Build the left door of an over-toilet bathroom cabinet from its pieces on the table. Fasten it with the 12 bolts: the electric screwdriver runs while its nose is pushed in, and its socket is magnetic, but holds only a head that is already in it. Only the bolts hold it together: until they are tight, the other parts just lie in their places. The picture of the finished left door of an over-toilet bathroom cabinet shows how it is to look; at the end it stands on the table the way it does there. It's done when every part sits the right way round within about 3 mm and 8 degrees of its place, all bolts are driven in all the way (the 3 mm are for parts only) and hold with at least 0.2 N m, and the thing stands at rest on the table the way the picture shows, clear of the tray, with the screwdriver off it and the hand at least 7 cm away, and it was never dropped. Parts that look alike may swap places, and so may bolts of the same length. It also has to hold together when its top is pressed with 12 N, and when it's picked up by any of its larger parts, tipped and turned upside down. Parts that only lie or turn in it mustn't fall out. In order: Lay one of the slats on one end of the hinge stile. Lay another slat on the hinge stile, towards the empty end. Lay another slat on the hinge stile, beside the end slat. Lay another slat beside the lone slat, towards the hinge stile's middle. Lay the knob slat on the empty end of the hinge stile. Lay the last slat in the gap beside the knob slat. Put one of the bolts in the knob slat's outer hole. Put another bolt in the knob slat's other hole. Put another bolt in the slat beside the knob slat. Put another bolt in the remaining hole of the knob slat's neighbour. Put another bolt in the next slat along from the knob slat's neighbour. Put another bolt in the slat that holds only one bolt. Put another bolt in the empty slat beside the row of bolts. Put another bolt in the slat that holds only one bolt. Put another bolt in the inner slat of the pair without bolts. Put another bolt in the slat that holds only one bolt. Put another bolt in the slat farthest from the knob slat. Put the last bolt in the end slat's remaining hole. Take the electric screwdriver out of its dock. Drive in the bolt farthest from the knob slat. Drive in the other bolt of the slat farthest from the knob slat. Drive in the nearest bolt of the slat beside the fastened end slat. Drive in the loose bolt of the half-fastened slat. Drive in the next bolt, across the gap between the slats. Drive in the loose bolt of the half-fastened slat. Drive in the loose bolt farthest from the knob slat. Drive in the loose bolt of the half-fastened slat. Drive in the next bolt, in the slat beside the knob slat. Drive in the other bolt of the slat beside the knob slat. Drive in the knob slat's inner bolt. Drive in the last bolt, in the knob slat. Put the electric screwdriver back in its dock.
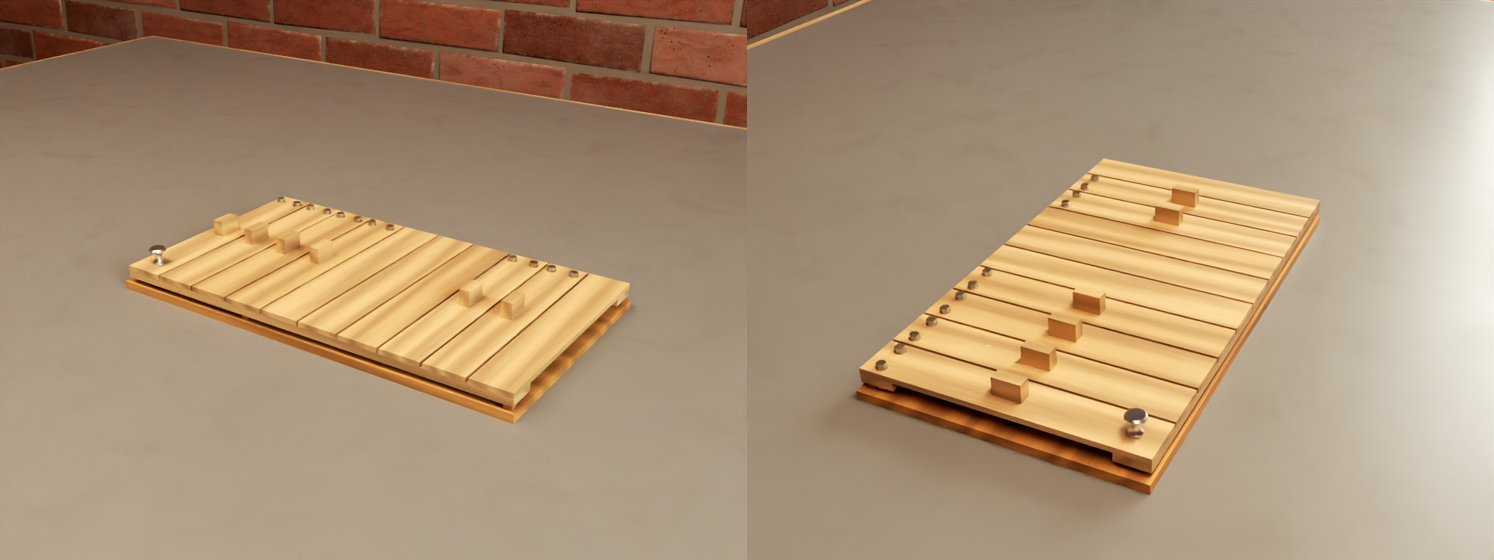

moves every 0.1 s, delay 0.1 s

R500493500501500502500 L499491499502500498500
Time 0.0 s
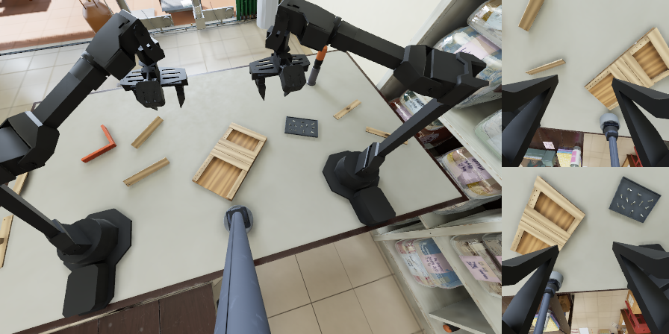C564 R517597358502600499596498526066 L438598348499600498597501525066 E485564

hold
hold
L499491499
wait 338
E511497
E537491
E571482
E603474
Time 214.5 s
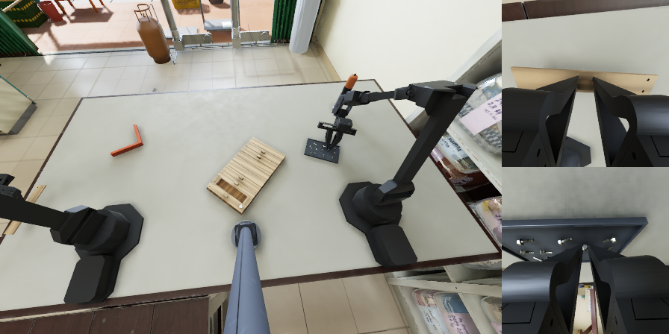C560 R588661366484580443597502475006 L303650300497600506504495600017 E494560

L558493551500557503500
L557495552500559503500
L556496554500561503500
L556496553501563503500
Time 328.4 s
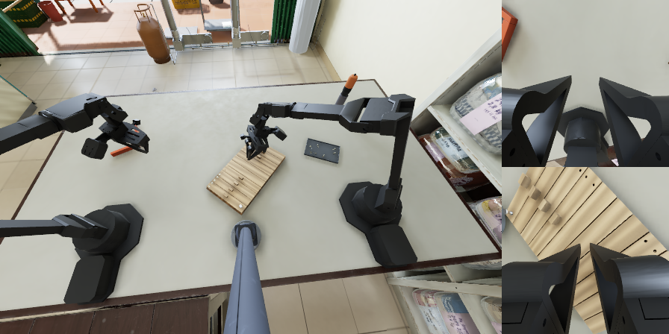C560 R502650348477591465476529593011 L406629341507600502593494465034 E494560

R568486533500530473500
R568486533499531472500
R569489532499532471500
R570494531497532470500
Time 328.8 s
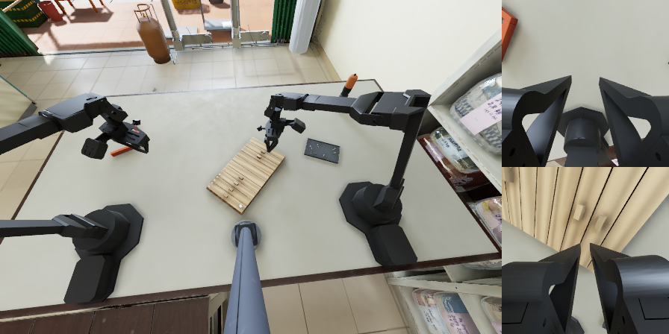C560 R523650358497594467518533593011 L406629341507600502593494465034 E494560

R569495531497533470500
R567495531497533471500
R566497531497534471500
R563496530497533471500
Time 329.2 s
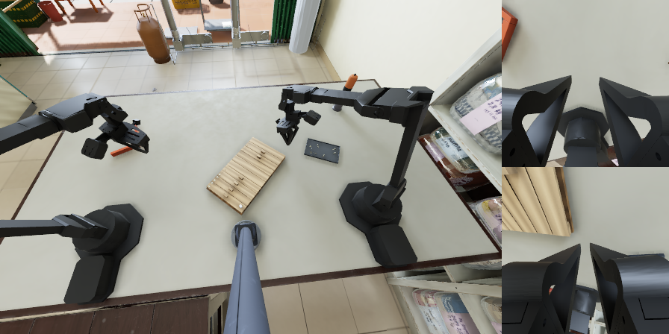C560 R545650366516590460559524577011 L406629341507600502593494465034 E494560

R558499528497531474500
R550503525497526478500
R536507519498519485500
R522509513
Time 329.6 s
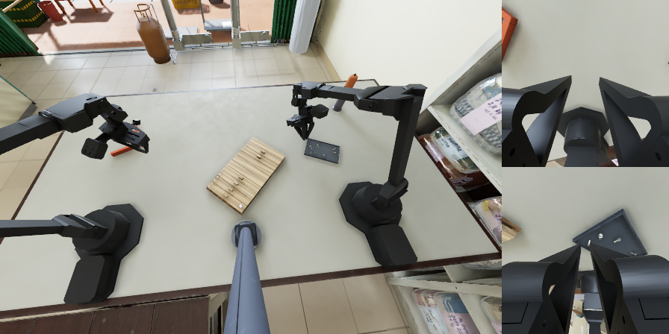C560 R563652374526582449585506552011 L406629341507600502593494465034 E494560

R510508508501505497500
R503505505
R501502504
R501500503501502500500
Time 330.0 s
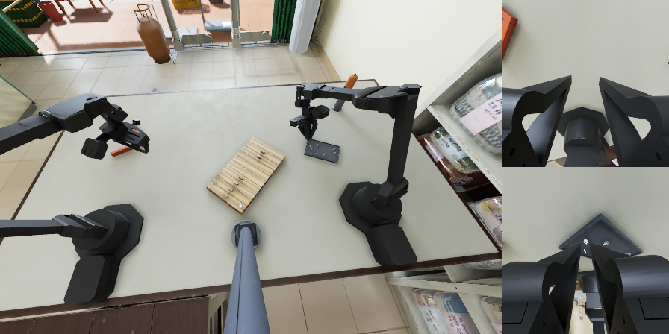C560 R567655376527580447588502547011 L406629341507600502593494465034 E494560

hold
hold
hold
hold
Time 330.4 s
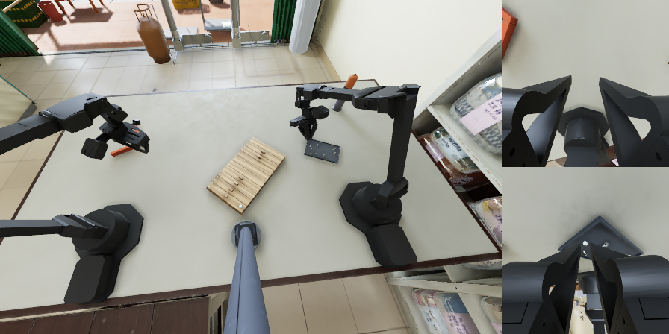C560 R567656376526580446589502546011 L406629341507600502593494465034 E494560

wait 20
R501496499502499501500
R502495492503497502500
R504496488503495502500
R503496487504494503500
R501500489503494502500
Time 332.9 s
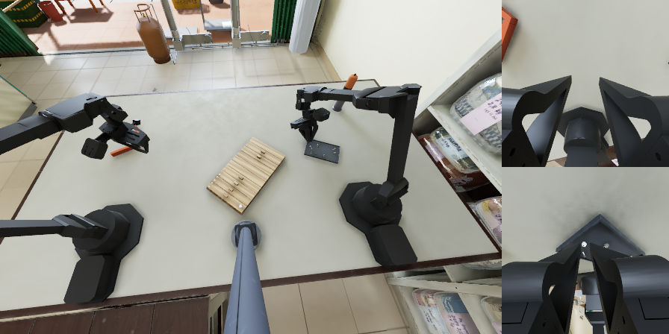C560 R568658374527580446588502547011 L406629341507600502593494465034 E494560

R501506493502496501500
R500507496501497501500
R499505499
hold
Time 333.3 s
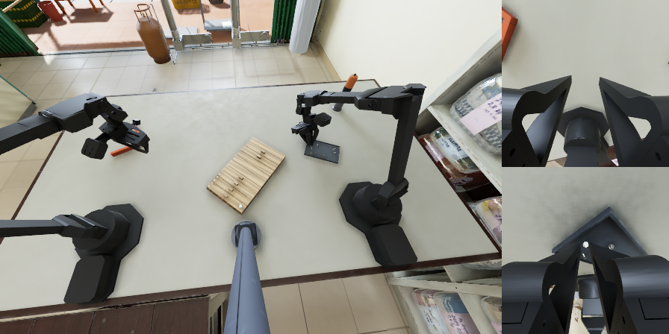C560 R569660371529581448586502551011 L406629341507600502593494465034 E494560

R499501500500499500500
R499499500
R499499500500499500489
hold
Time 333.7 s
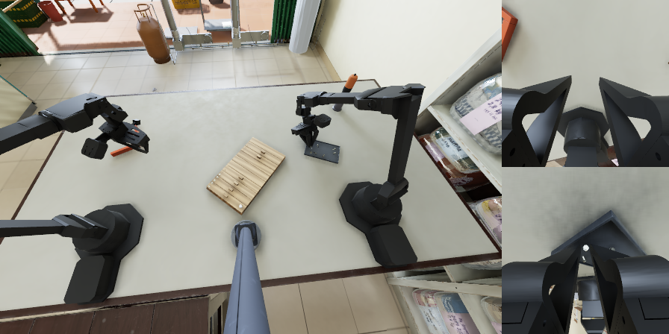C560 R569661371529581449586502552010 L406629341507600502593494465034 E494560

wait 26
R497495501501499501500
R497488502502499502500
R496483503503499502500
R496480503
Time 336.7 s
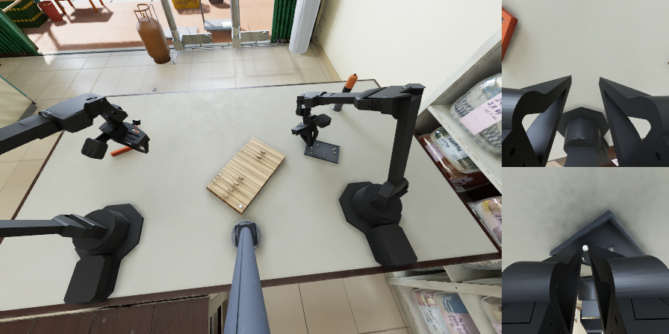C560 R570661371530580449586501552006 L406629341507600502593494465034 E494560

R496475503
R496472503504500502500
R491467502505498503500
R483463500506494506500
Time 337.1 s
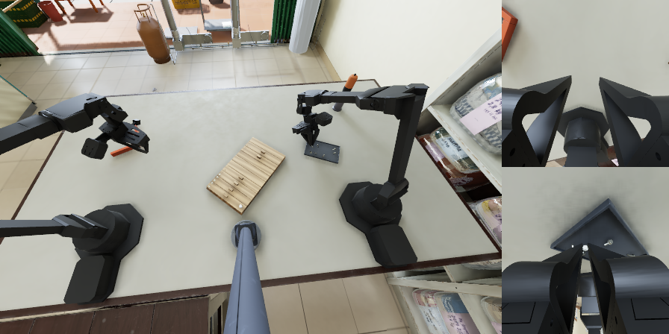C560 R570658370530580448585501552006 L406629341507600502593494465034 E494560

R468465495507486510500
R450470490509478515500
R436476484511472519500
R428481481512469522500
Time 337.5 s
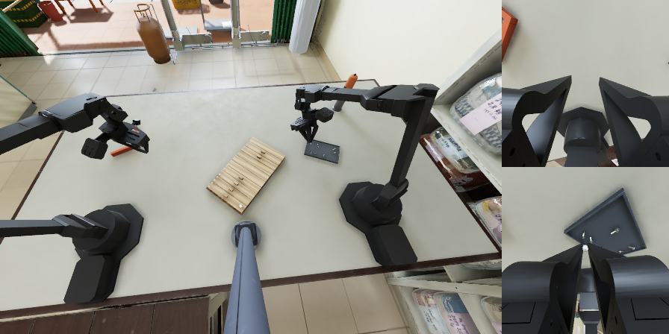C560 R564651369530584454580505560006 L406629341507600502593494465034 E494560

R425484480512469523500
R425485481511470523500
R425487480510471523500
R424490479508472522500
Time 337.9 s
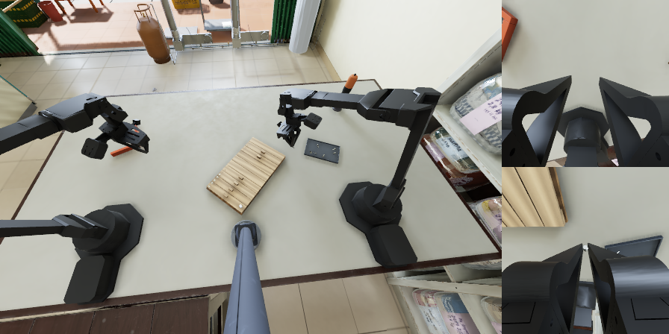C560 R543650362524593471553512584006 L406629341507600502593494465034 E494560

R424492478508473522500
R424493478507474521500
R424493478507475522500
R423491478506476522500
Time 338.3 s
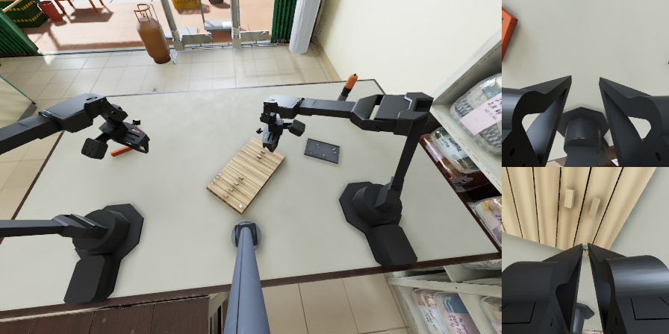C560 R521649355510598484523514596006 L406629341507600502593494465034 E494560

R423490478506477523500
R423489477506477523500
R423489475506478523500
R424489475506479523500
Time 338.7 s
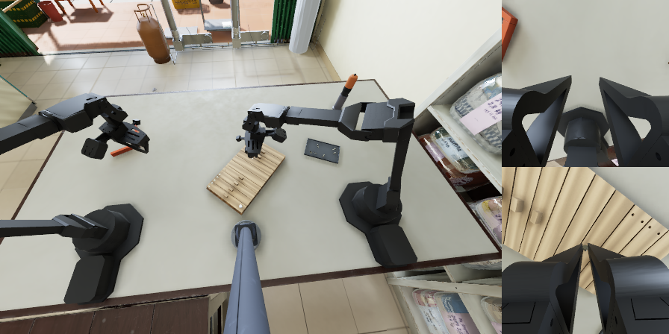C560 R498649348493599490495510599006 L406629341507600502593494465034 E494560

R430492475506481521500
R438496478505484519500
R453500482504488514500
R469502488502493510500
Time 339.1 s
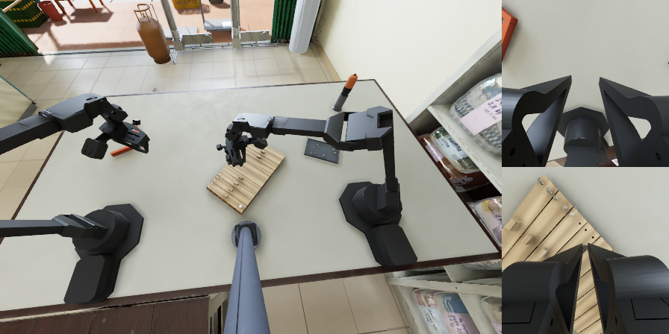C560 R478650340475596491472501596006 L406629341507600502593494465034 E494560

R483503493
R493502496501498504500
R497500497
R499499496500499501500
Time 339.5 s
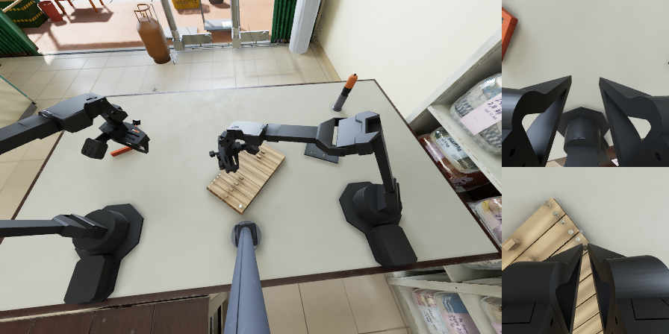C560 R471653337469595491467498594006 L406629341507600502593494465034 E494560

hold
hold
hold
hold
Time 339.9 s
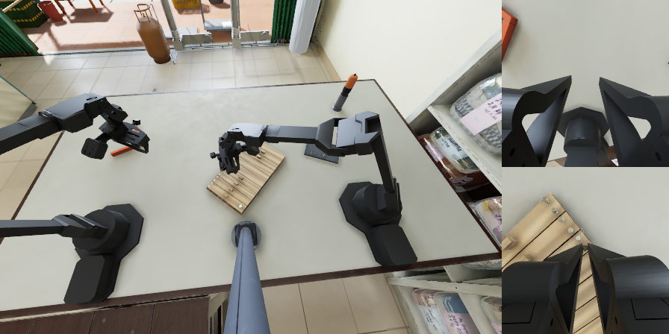C560 R472655337470595491467499594006 L406629341507600502593494465034 E494560

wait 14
R496492498
R496494499
R496496500
R496497501
R496496501
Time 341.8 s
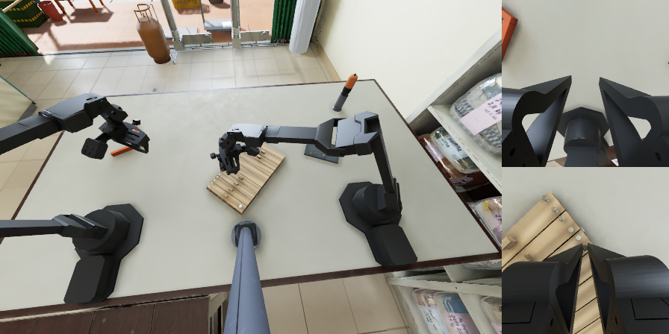C560 R472656337470595491467499594006 L406629341507600502593494465034 E494560

R496496501501500503500
R497495501
R498496501
R498495500500500502500
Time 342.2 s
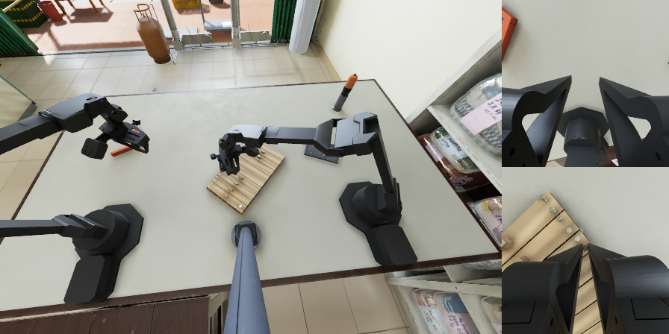C560 R472657337470595491467498594006 L406629341507600502593494465034 E494560

hold
R498495500
hold
R497495501500499502500
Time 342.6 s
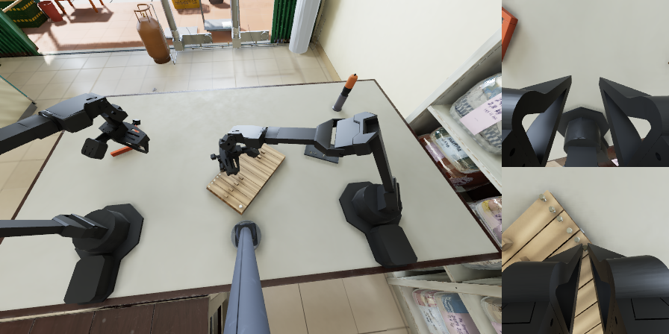C560 R472657337469595491467499594006 L406629341507600502593494465034 E494560

R497490502499499507500
R497483504498500514500
R497481505496501520500
R497481505495501523500
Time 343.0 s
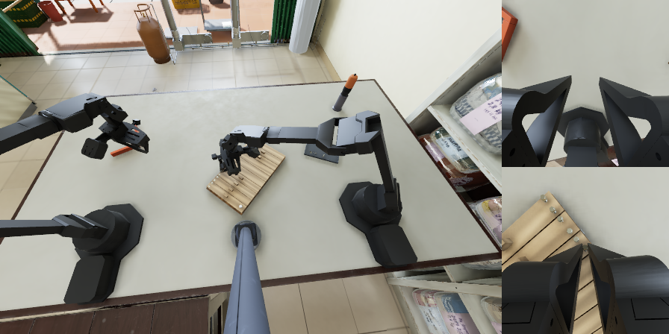C560 R472657337464593488466498594006 L406629341507600502593494465034 E494560

R497481505495501524500
R497482505495502524500
R497481504495503522500
R497481505495503520500
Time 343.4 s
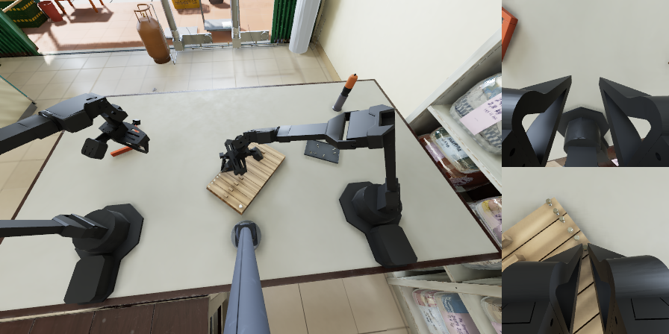C560 R472658337445582482465497594006 L406629341507600502593494465034 E494560

R497481505497503515500
hold
hold
hold
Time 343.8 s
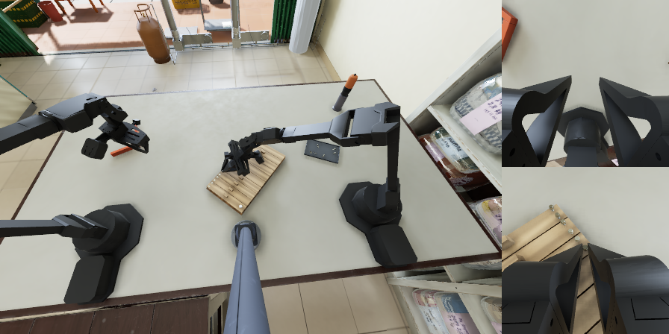C560 R472658337436574480467497594006 L406629341507600502593494465034 E494560

hold
hold
hold
hold
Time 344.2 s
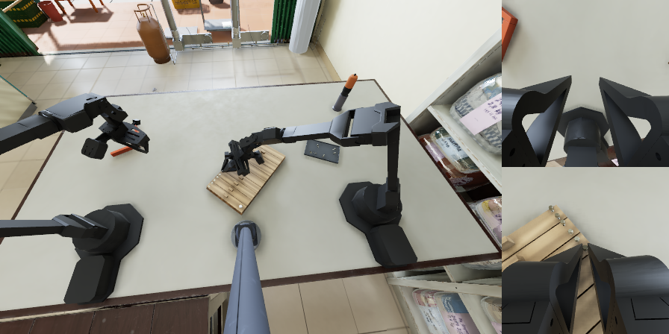C560 R472658337435574480467497594006 L406629341507600502593494465034 E494560

hold
hold
hold
hold
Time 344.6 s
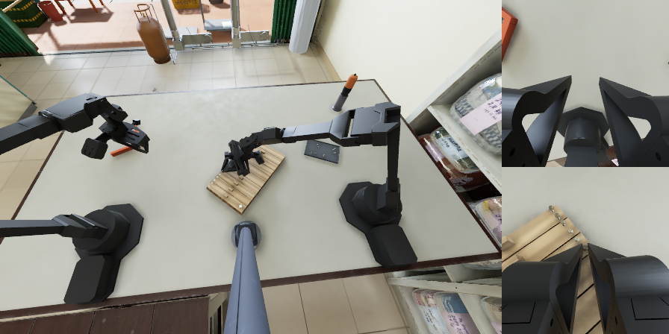C560 R472658337435574480467497594006 L406629341507600502593494465034 E494560

hold
hold
hold
hold
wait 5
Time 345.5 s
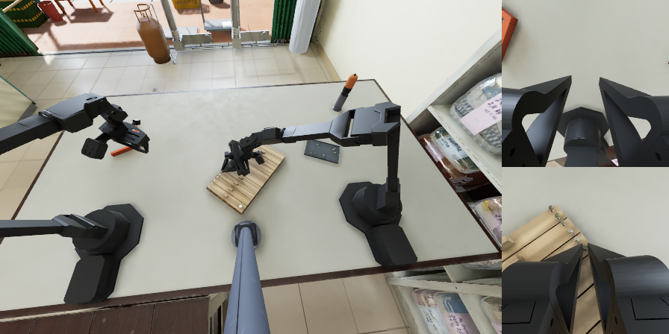C560 R472658337435574480467497594006 L406629341507600502593494465034 E494560

hold
hold
hold
hold
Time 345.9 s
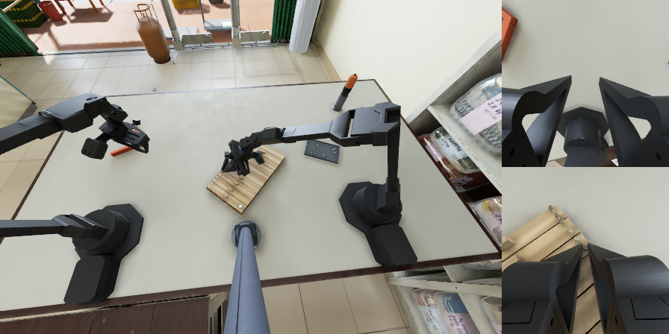C560 R472658337435574480467497595006 L406629341507600502593494465034 E494560

hold
hold
hold
hold
